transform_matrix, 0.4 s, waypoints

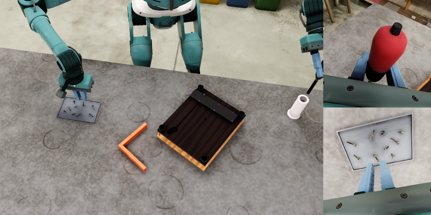R 451 -371 805, 0 0 -100, -25 -97 0, 13. L 593 432 1036, 86 9 -50, 10 -100 0, 34. Base. Camera 1181 -144 1830, -54 6 -84, 10 100 0
right matrix: 0.967 -0.254 -0.003 0.451 -0.254 -0.967 0.000 -0.371 -0.003 0.000 -1.000 0.805; gripper: 0.013
left matrix: 0.501 0.098 0.860 0.593 0.049 -0.995 0.085 0.432 0.864 -0.001 -0.503 1.036; gripper: 0.034
base: 0.000 0.000 0.000

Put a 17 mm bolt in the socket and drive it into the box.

right matrix: 0.967 -0.253 -0.004 0.451 -0.253 -0.967 -0.003 -0.371 -0.003 0.003 -1.000 0.791
left matrix: 0.498 0.103 0.861 0.593 0.050 -0.995 0.091 0.431 0.866 -0.002 -0.501 1.037; gripper: 0.010
